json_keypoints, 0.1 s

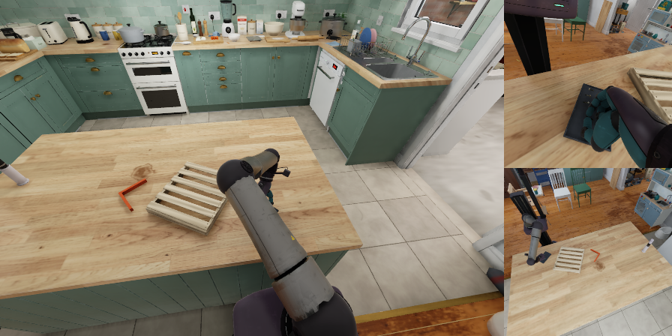R 487 13 19, -29 -25 -92, -62 79 -2, 0, tips 18 37 106, 19 54 108, 7 44 70, -10 40 62, -21 40 56. Base. Camera 24 144 765, 70 -9 -71, -13 -99 0
{"arm": {"points": [522.3, 44.0, 129.8, 493.4, 5.6, 19.4, 481.1, 21.3, 19.0], "thumb": [17.6, 36.6, 106.1], "index": [18.8, 54.1, 107.7], "middle": [6.8, 44.1, 69.8], "ring": [-10.3, 40.5, 62.1], "little": [-21.4, 39.5, 56.2]}, "base": [0.0, 0.0, 0.000]}

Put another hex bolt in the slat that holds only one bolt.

{"arm": {"points": [543.5, 50.1, 133.8, 501.1, 21.0, 24.9, 494.0, 39.7, 24.5], "thumb": [17.7, 37.7, 105.2], "index": [18.8, 52.7, 106.7], "middle": [6.8, 44.1, 69.7], "ring": [-10.0, 40.8, 62.5], "little": [-20.9, 39.5, 56.6]}}
